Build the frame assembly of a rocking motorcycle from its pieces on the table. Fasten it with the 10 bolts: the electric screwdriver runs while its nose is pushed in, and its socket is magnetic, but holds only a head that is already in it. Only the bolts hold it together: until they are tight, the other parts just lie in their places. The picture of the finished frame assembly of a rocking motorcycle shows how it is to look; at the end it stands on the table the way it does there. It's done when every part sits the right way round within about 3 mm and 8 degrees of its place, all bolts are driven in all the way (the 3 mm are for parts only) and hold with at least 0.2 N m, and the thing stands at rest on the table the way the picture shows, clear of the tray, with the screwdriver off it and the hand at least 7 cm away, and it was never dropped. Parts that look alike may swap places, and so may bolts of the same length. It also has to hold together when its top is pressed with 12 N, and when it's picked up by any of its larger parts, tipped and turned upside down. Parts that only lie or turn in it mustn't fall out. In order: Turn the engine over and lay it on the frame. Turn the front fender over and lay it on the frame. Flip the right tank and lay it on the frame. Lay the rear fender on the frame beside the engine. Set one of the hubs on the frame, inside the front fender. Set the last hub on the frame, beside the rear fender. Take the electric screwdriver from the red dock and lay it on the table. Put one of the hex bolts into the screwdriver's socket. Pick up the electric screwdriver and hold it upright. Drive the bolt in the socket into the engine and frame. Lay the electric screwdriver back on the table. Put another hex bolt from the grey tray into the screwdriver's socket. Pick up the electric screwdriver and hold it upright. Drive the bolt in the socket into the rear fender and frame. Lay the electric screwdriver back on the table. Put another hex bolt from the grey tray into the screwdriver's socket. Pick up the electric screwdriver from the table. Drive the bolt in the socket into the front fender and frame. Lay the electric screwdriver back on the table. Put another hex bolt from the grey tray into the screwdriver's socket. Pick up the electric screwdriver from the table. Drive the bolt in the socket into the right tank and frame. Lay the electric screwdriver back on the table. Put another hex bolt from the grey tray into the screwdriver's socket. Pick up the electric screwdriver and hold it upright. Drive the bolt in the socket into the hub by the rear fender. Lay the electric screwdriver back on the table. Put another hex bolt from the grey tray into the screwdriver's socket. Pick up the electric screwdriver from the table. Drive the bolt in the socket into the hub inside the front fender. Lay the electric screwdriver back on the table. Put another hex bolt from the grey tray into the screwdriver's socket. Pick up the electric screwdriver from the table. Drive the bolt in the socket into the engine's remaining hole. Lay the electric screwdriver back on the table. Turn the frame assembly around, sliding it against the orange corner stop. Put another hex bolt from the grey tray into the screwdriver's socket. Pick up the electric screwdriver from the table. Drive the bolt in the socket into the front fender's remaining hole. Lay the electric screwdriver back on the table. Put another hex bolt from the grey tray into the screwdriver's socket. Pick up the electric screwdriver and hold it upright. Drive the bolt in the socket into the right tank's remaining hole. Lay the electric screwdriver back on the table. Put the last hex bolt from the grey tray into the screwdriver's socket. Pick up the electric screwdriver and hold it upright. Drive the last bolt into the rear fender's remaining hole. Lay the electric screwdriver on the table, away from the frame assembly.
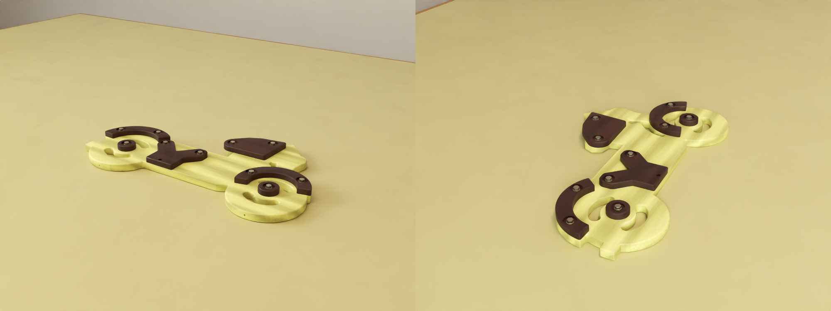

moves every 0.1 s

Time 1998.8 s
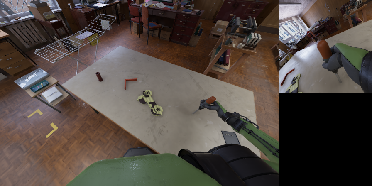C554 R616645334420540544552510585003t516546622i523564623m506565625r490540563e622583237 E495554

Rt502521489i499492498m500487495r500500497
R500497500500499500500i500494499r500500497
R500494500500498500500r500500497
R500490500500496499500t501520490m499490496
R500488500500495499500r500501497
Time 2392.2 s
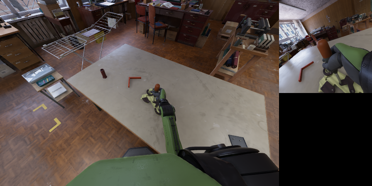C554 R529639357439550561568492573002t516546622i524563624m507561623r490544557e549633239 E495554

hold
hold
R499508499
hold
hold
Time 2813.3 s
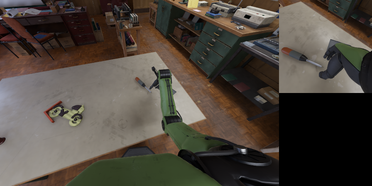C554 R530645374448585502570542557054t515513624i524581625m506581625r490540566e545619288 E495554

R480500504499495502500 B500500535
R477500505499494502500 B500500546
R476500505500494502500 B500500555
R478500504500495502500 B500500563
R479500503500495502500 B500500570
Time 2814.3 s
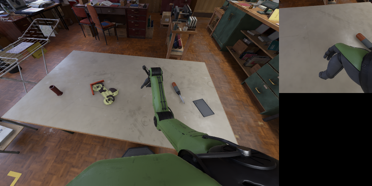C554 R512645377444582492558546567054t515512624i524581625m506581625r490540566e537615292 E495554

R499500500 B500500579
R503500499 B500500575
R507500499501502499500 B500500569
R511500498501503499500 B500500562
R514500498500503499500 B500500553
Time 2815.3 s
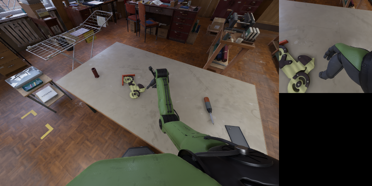C554 R525645375447585499567543561054t515512624i524581625m506581625r490540566e541618290 E495554

R521499496500505498500
R514500497500504498500
R507501498
R503500499
hold
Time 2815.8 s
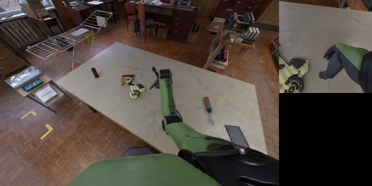C554 R532645374449586502571541557054t515512624i524581625m506581625r490540566e545619289 E495554

hold
hold
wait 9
R503501500
R513502499499502498500
R525505497498505497500
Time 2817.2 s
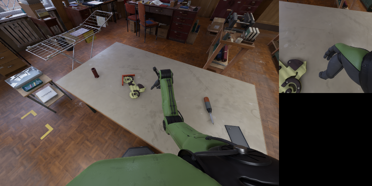C554 R535646374450587502573540555054t515512624i524581625m506581625r490540566e547619289 E495554

R536507495497507495500
R543507494496508494500
R547506492495509493500
R549506491495510493500
R550505490496510493500
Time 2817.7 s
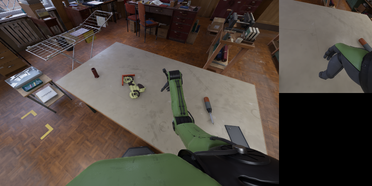C554 R559649370461592503585535539054t515512624i524581625m506581625r490540566e559618288 E495554

R550503489496510493500
R550503488496510493500
R550502488496510493500
R550502486496510492500
R550501486497510492500
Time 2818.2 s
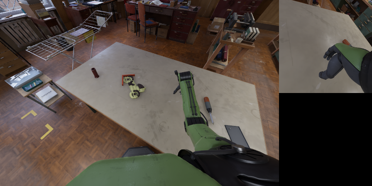C554 R585651364473596502594526521054t515512624i524581625m506581625r490540566e572615285 E495554

R550501485497510492500
R549500484497510493500
R548500483497510493500
R548501483497510493500
R548500482498510493500
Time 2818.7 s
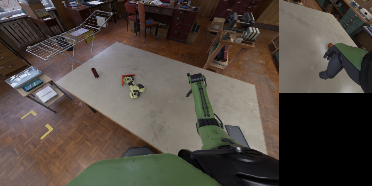C554 R610652357486599501599514502054t515512624i524581625m506581625r490540566e585611282 E495554

R548498481498510492500
R548495480499510492500
R545494480499509492500
R542493480499509493500
R536494482499508494500
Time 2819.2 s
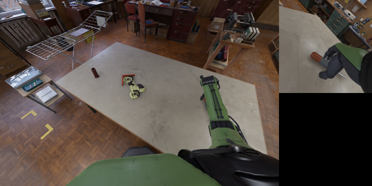C554 R634649347499600500599501485054t515512624i524581625m506581625r490540566e595606278 E495554

R528498486499506495500
R519502491500503497500
R509502495
hold
hold
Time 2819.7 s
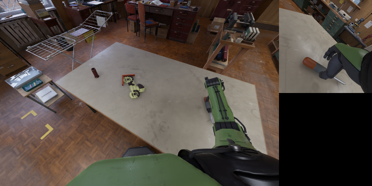C554 R641650344503600500598497481054t515512624i524581625m506581625r490540566e599604276 E495554

hold
hold
hold
hold
hold
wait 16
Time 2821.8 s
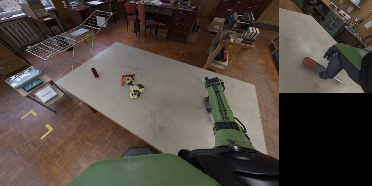C554 R641649344503600500598497481054t515512624i524581625m506581625r490540566e599604276 E495554

hold
R500501500
R500507500
R500515500501500501500
R500522500501500502500
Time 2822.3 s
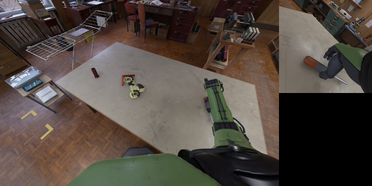C554 R641654344502600501598498481054t515512624i524581625m506581625r490540566e598605276 E495554

R499525500501500502500
R499521500501500502500
R500515500501499501500
R500508500
R500503500501500500500
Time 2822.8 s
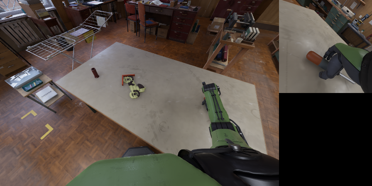C554 R641662344500600502598501482054t515512624i524581625m506581625r490540566e596607276 E495554

hold
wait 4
Rt500505500i500495500m500495500
hold
Rt500505500i500495500m500495500
Rt500504500i500495500m500495500
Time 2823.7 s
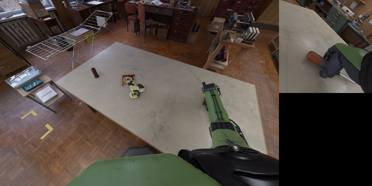C554 R641662344500600503598501481045t515517624i524576625m506576625r490540566e596607276 E495554

Rt500504500i500495500m500495500
Rt500504500i500495500m500495500
Rt500504500i500501500m500501500
Rt500504500m500501500
Rt500504500i500502500
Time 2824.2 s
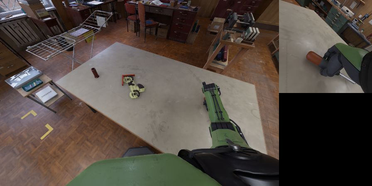C554 R641662344500600503598501481036t515522624i524573625m506573625r490540566e596607276 E495554

Rt500504500
Rt500505500
Rt500504500
Rt500503499i500498499m500498499
Rt501513496i499492499m500492498r500500498
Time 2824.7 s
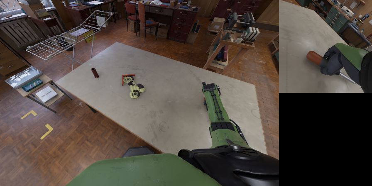C554 R641662344500600502598501481032t515527625i524574625m506574625r490540566e596607276 E495554

Rt502524492i499487497m499487496r500500497
Rt503528490i499485497m499485495
Rr500500497
Rr500500497
hold
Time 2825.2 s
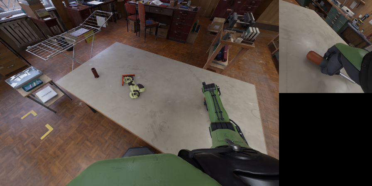C554 R641662344500600503598501481029t515529624i524572625m506572625r490541562e596607276 E495554

Rr500500497
hold
Rr500501497
hold
Rr500501498
Rr500501498
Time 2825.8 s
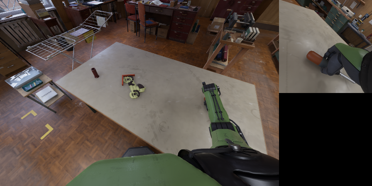C554 R641662344500600503598501481029t515529624i524572625m506572625r490542557e596607276 E495554

hold
Rr500501499
hold
hold
hold
Ri498485496
hold
hold
Ri498486497
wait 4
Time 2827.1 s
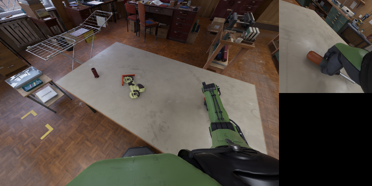C554 R641662344500600503598501481029t515529624i523572625m506572625r490543556e596607276 E495554

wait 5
Rt502527489
hold
hold
Rt503527490i499485496
hold
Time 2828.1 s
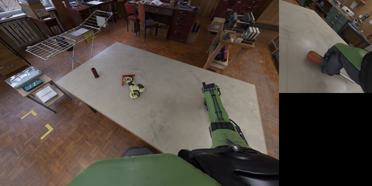C554 R641662344500600503598501481029t515529624i523572625m506572625r490543556e596607276 E495554

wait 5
Rt502527490
hold
hold
hold
hold
R501494500
R503484501500500498500
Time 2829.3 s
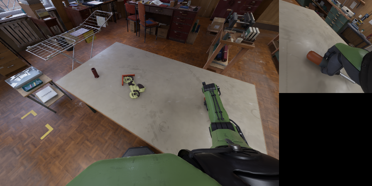C554 R641662344500600502598501481029t515529624i523572625m506572625r490543556e596607276 E495554

R508473506503501496500
R517467513508502495500
R523466518513502493500t503527490
R523470521516500493500
R520474521517499493500
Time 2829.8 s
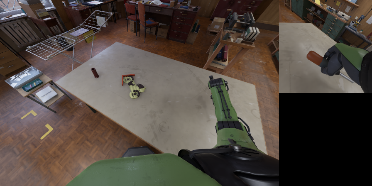C554 R650647351509598519598495479029t515529624i523572625m506572625r490543556e601602276 E495554

R517475521517498493500
R513475520517496494500
R508477520517495494500
R504478519517493495500
R501480517516492495500
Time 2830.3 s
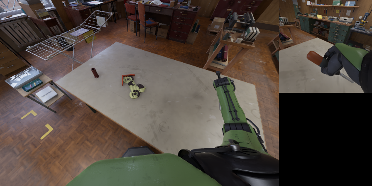C554 R656635363516586548598490484029t514529624i523572625m506572625r490543556e605599272 E495554

R498481515515491495500
R493485513514489496500t504527490
R490486511514487496500
R487488508513486497500
R486489505512486498500
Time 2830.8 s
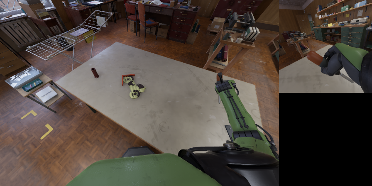C554 R653628370511571569599486499029t514529624i523572625m506572625r490543556e610598263 E495554

R485491503510485498500
R486492502509484499500
R486493500509484500500
R487494498509484502500
R489493497509484504500
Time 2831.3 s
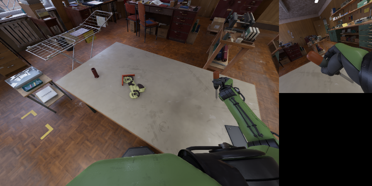C554 R645623372488556582595483526029t514529624i523572625m506572625r490543556e616592255 E495554

R491493496508484505500
R493493495508484507500m500486495
R496493495508486508500
R499492495509487510500
R500492494509488512500
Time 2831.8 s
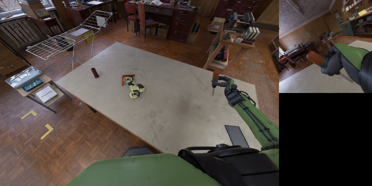C554 R641620369459540582587489548029t514529624i523572625m506572625r490543556e620587251 E495554

R499493494509490512500
R498494494509491513500t505527490
R495496493509491514500
R493498492509491514500
R490499490508491513500
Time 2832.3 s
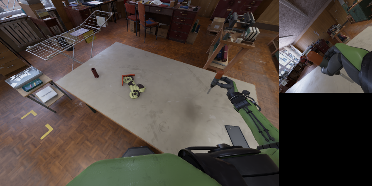C554 R639617366439514578579501562029t515529624i523572625m506572625r490543556e618589252 E495554

R488505488507491513500
R488514486506493513500
R489521487504496512500
R492520492502499507500
R495515496501501503500
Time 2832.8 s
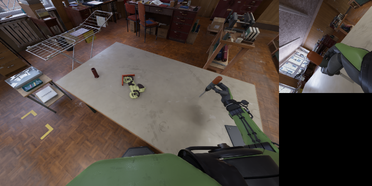C554 R634624359431494572571510570028t515529624i523572625m506572625r490543556e613597253 E495554

R498507498
hold
R500499499500500500500
hold
hold
hold
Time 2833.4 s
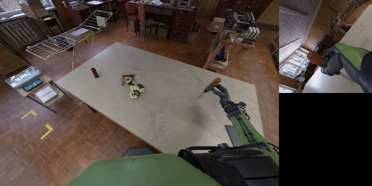C554 R634626359431493572571511569028t515529624i523572625m506572625r490543556e612599253 E495554

hold
hold
hold
Rt505527490
hold
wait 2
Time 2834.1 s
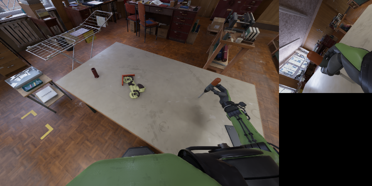C554 R634626359431493572571511569028t515529624i523572625m506572625r490543556e612599253 E495554

hold
hold
hold
hold
hold
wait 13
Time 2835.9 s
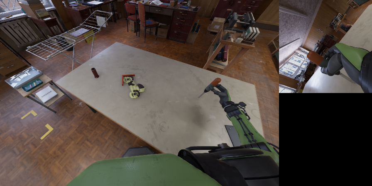C554 R634626359431493572571511569028t515529624i523572625m506572625r490543556e612599253 E495554

hold
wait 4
R501502499501501500500
R501504498
R500503499501501501500
R500500500t503518494i499491498m500491497
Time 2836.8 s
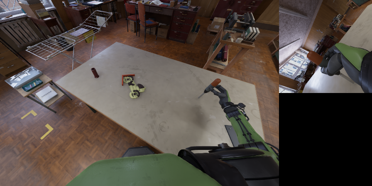C554 R634628358432492573572510569028t515529624i523572625m506572625r490543556e611600254 E495554

R500499500500500500500t501504499i500498500m500498500
Rt500499500i500501500m500501500
Rt500498500i500502500m500502500
hold
hold
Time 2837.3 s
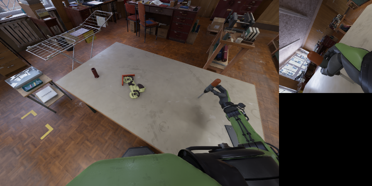C554 R634627359432492573572510568033t514526624i523574625m506574625r490543556e611600254 E495554

hold
R499500501498501498500
R499500501496501497500
R498500501495501496500
R498500501495501496500
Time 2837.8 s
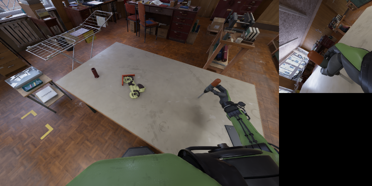C554 R634627359433498574573511567034t515526624i523574625m506574625r490543556e613598252 E495554

R498500501495501497500
R499500501495502497500
R499500502495502496500i500498500
R498500502495502496500t500497500i500497500m500499500r500499503
R497500502495501496500m500497500r500498505
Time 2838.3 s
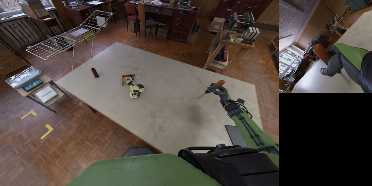C554 R633628360435509575576512564034t515525624i523573625m506574625r490543556e616595249 E495554

R498500501495502496500t500497500i500497500
R498500501496502497500
R498500502496502497500
R498500502496502496500
R498500502496502496500
